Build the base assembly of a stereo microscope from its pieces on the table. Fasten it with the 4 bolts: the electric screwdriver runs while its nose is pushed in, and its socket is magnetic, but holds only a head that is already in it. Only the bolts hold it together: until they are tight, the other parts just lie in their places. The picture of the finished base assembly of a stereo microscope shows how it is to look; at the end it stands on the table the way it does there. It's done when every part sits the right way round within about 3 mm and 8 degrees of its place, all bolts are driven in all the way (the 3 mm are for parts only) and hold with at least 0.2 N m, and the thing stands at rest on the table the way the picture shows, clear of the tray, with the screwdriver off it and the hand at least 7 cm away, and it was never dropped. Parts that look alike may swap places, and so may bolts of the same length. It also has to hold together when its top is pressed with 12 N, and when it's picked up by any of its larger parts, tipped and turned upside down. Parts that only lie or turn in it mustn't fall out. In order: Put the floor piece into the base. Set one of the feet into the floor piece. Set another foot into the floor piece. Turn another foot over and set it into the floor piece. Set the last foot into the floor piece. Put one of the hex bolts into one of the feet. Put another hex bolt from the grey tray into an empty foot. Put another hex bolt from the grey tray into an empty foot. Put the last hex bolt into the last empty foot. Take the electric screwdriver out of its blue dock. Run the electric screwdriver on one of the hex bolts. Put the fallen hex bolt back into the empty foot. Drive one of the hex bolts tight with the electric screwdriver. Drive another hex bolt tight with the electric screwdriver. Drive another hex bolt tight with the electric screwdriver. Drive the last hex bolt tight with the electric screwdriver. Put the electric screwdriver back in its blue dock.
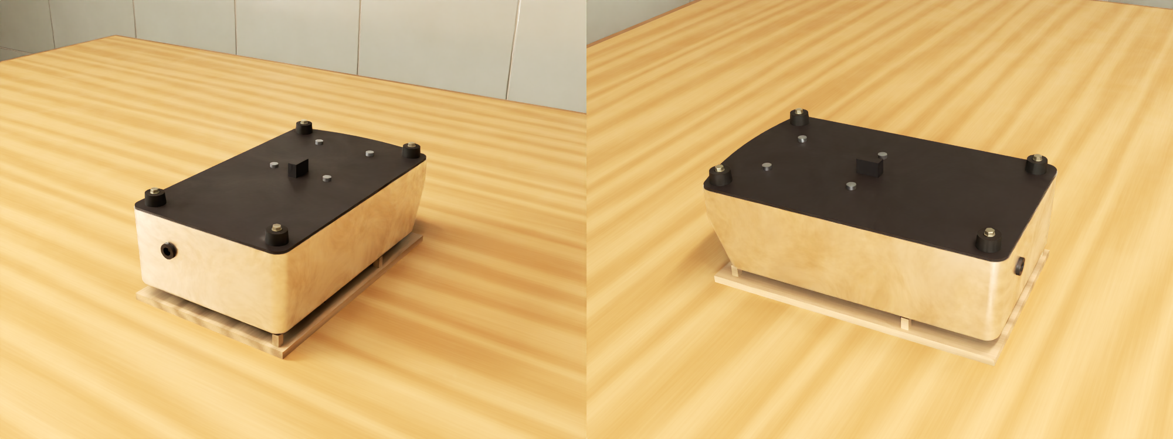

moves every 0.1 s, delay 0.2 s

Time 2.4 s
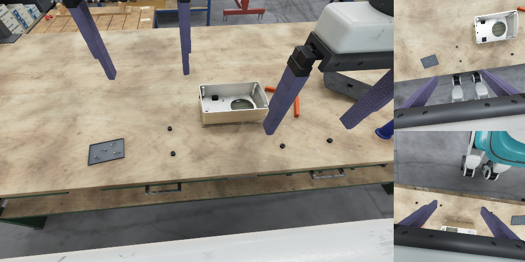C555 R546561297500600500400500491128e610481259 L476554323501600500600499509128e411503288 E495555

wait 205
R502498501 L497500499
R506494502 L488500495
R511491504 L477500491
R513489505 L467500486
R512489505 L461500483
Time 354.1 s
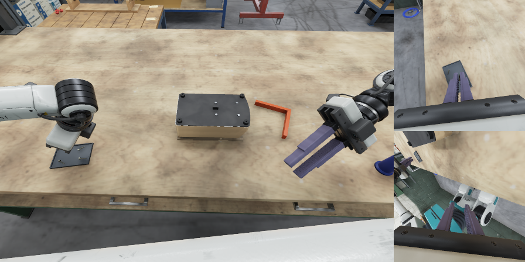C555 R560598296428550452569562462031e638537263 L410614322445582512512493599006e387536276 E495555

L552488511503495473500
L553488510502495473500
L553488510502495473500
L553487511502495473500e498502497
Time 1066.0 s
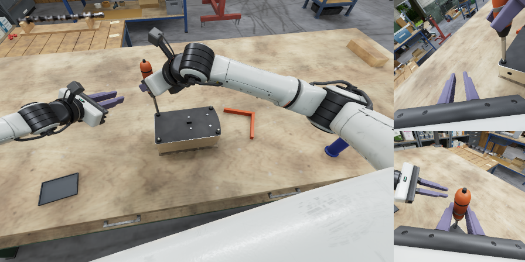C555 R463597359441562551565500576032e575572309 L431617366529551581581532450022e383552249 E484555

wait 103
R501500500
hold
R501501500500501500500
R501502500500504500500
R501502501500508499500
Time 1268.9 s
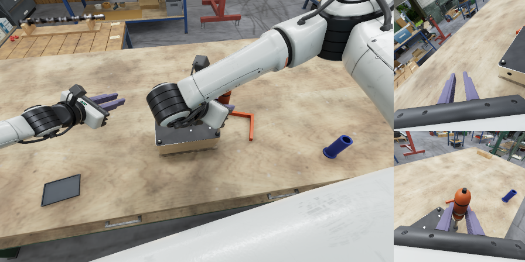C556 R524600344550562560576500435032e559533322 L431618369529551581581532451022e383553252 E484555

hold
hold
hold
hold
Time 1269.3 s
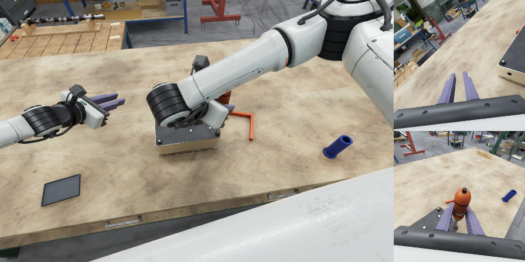C556 R524600344550562560576500435032e559533321 L431618369529551581581532451022e383553252 E484555

hold
hold
hold
hold
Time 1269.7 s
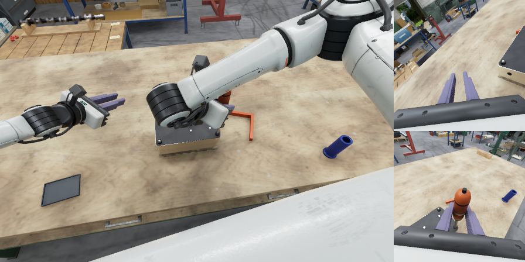C556 R524600344550562560576500435032e559533321 L431618369529551581581532451022e383553252 E484555

hold
hold
hold
hold
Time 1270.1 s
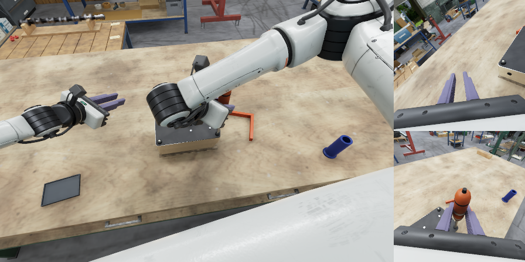C556 R524600344550562560576500435032e559533321 L431618369529551581581532451022e383553252 E484555

hold
hold
hold
hold
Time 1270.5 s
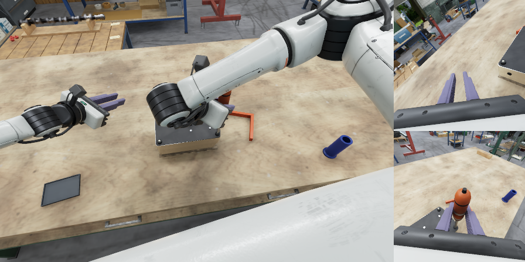C556 R524600344550562560576500435032e559533321 L431618369529551581581532451022e383553252 E484555

hold
hold
hold
hold
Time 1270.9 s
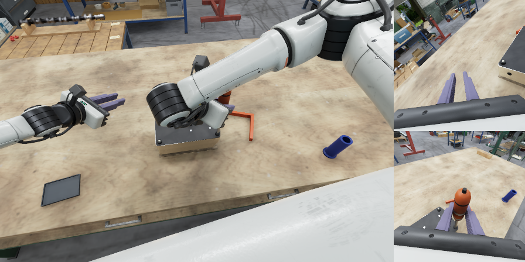C556 R524600344550562560576500435032e559533322 L431618369529551581581532451022e383553252 E484555

hold
hold
hold
hold
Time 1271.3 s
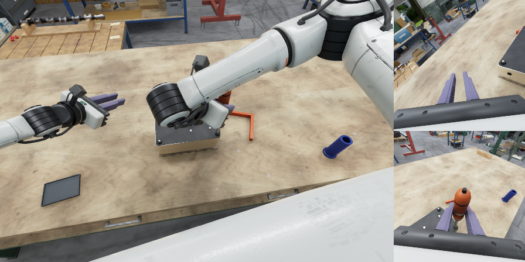C556 R524600344550562560576500435032e559533322 L431618369529551581581532451022e383553252 E484555

hold
hold
hold
hold
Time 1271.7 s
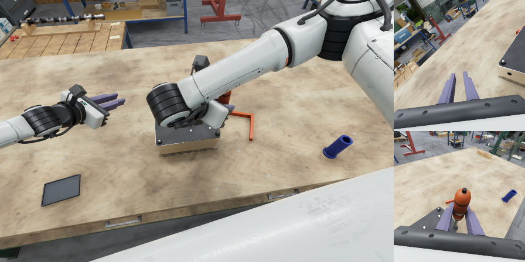C556 R524600344550562560576500435032e559533322 L431618369529551581581532451022e383553252 E484555

hold
hold
hold
hold
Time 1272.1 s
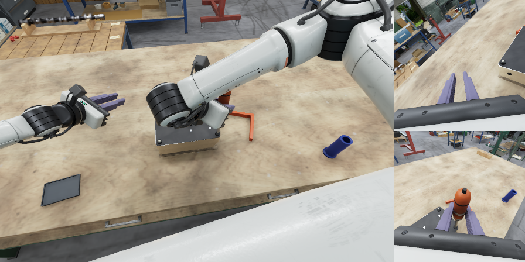C556 R524600344550562560576500435032e559533322 L431618369529551581581532451022e383553252 E484555

hold
hold
hold
hold
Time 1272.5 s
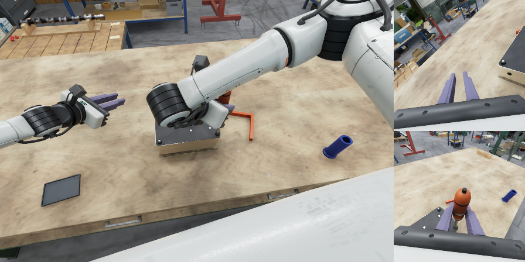C556 R524600344550562560576500435032e559533322 L431618369529551581581532451022e383553252 E484555

hold
hold
hold
hold
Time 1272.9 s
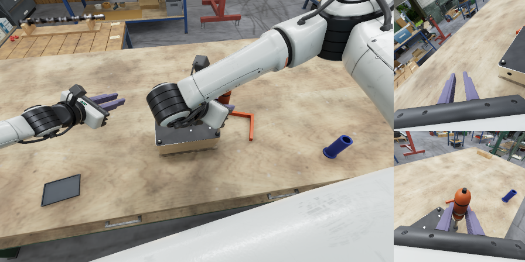C556 R524600344550562560576500435032e559533322 L431618369529551581581532451022e383553252 E484555

hold
hold
hold
hold
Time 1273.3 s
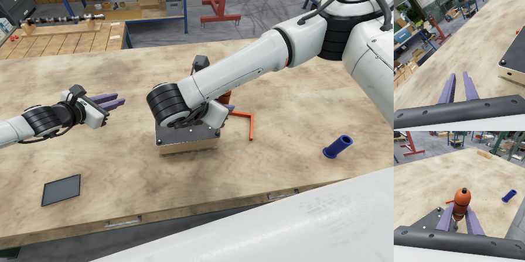C556 R524600344550562560576500435032e559533322 L431618369529551581581532451022e383553252 E484555

hold
hold
hold
hold
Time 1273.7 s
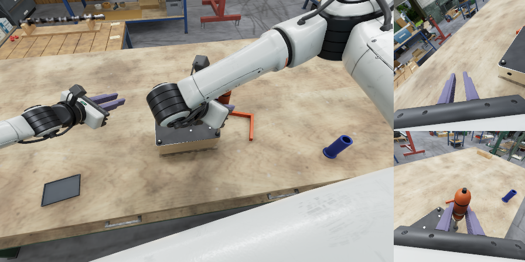C556 R524600344550562560576500435032e559533322 L431618369529551581581532451022e383553252 E484555

hold
hold
hold
hold
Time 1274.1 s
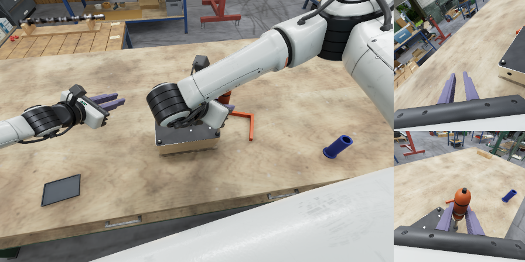C556 R524600344550562560576500435032e559533322 L431618369529551581581532451022e383553252 E484555

hold
hold
hold
hold
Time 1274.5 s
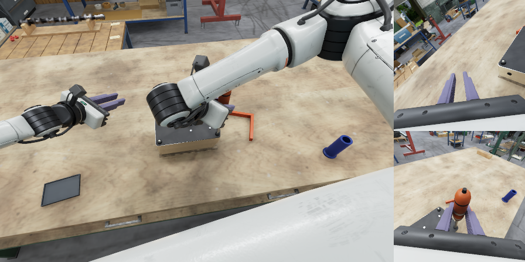C556 R524600344550562560576500435032e559533321 L431618369529551581581532451022e383553252 E484555

hold
hold
hold
hold
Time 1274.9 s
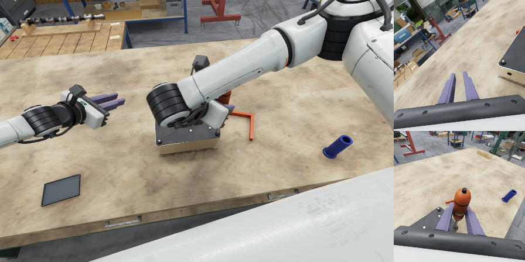C556 R524600344550562560576500435032e559533321 L431618369529551581581532451022e383553252 E484555

hold
hold
hold
hold
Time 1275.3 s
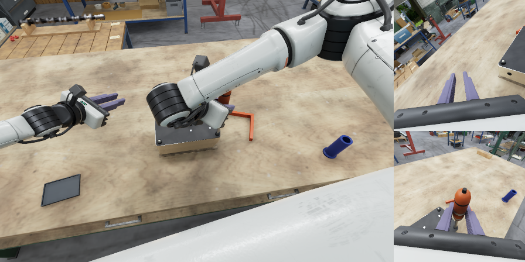C556 R524600344550562560576500435032e559533321 L431618369529551581581532451022e383553252 E484555

hold
R500502500
hold
R500503500
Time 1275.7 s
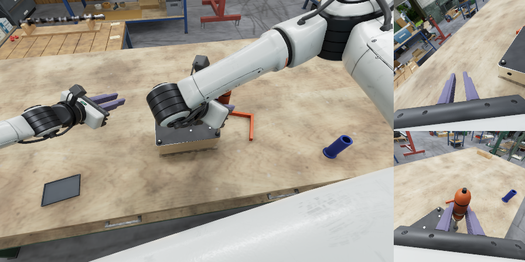C556 R524600344550562560576500435032e559533322 L431618369529551581581532451022e383553252 E484555

R500503500500500499500
R500503500
hold
R501503500
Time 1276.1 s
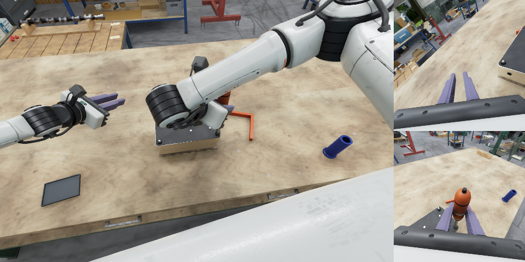C556 R524600344551562560576500435032e558533322 L431618369529551581581532451022e383553252 E484555

R501504500
hold
hold
hold
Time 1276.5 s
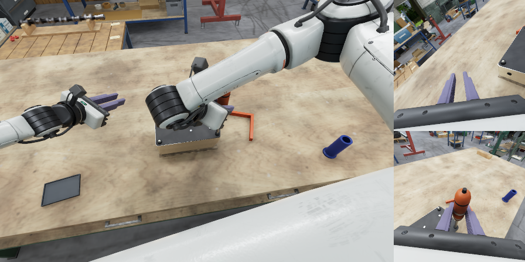C556 R524601344551562560576500435032e558534322 L431618369529551581581532451022e383553252 E484555

hold
hold
hold
hold
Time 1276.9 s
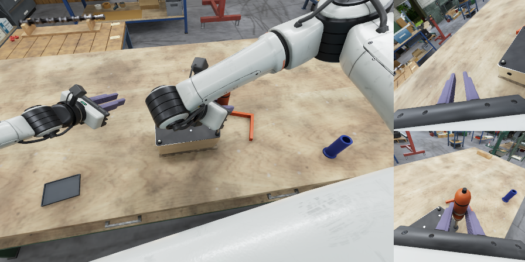C556 R524601344551562560576500435032e558534322 L431618369529551581581532451022e383553252 E484555

hold
R501503501
hold
R501504500
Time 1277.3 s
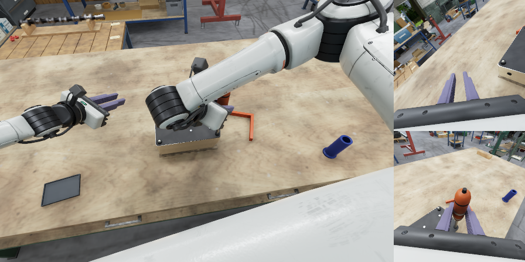C556 R524601344551562560576500436032e558534322 L431618369529551581581532451022e383553252 E484555

hold
hold
hold
hold
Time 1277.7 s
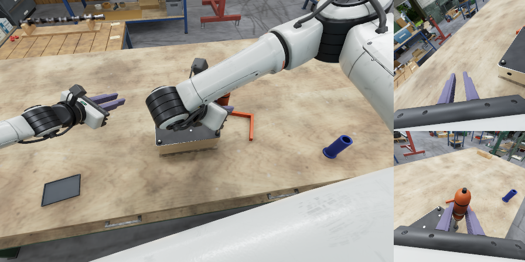C556 R524601344551562560576500435032e558534322 L431618369529551581581532451022e383553252 E484555

R501504501
hold
hold
R501504500 L500501501
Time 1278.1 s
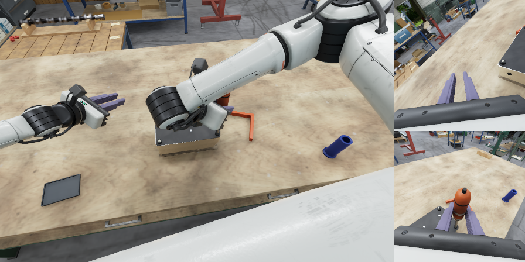C556 R524601344551562560576500436032e558534322 L431618369529551581581532451022e383553252 E484555

hold
hold
R501504501
hold
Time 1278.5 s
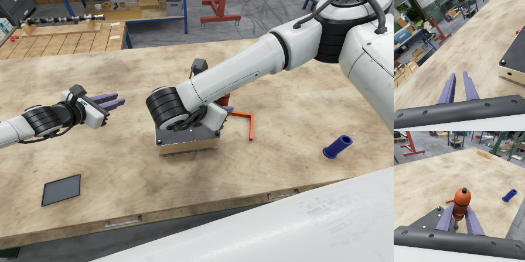C556 R524601344551562560576500435032e558534322 L431619369529551581581532451022e384553252 E484555

R501504500
R501504500
hold
R501505501
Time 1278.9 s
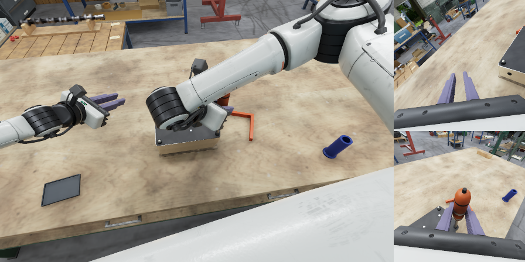C556 R524601344551562560576500435032e558534322 L431619369529551581581532451022e384553252 E484555

hold
R501504500
hold
hold
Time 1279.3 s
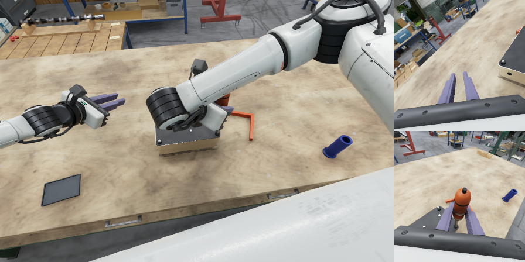C556 R524602344551562560576500435032e558534322 L431619369529551581581532451022e384553252 E484555

hold
hold
R501505501
hold
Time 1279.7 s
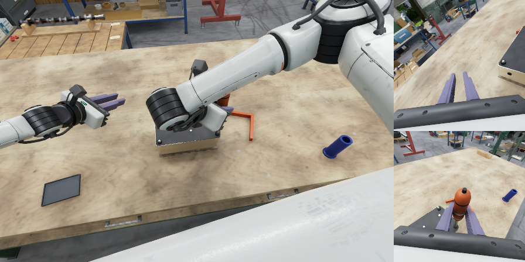C556 R524602344551562560576500435032e558534322 L431619369529551581581532451022e384553252 E484555

hold
R501504500
hold
hold
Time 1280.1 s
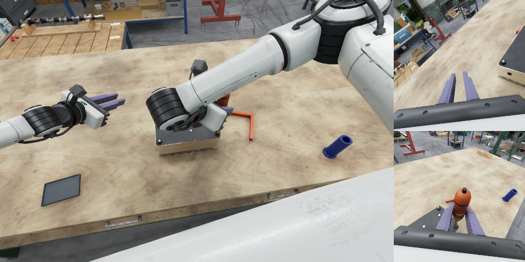C556 R524602344551562560576500435032e558535322 L431619369529551581581532451022e384553252 E484555

hold
R501505501
hold
hold
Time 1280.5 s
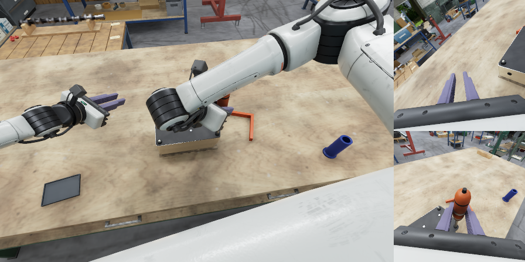C556 R524602344551562560576500435032e558535322 L431619369529551581581532451022e384553252 E484555

R501504500
hold
hold
R501505500
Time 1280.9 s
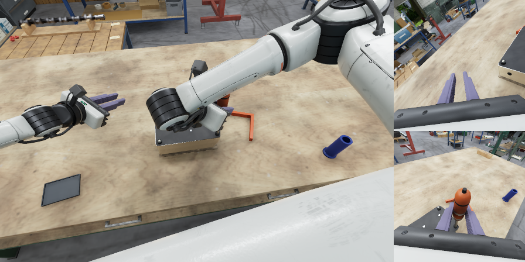C556 R524602344551562560576500435032e558535322 L431619369529551581581532451022e384553252 E484555

hold
hold
hold
hold
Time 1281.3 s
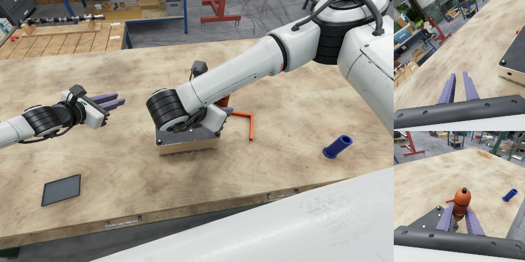C556 R524602344551562560576500435032e557535322 L431619369529551581581532451022e384553252 E484555

hold
hold
R501505501
hold
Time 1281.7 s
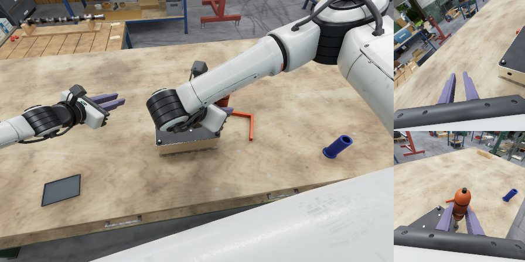C556 R524602344551562560576500435032e557535322 L431619369529551581581532451022e384553252 E484555

hold
hold
hold
hold
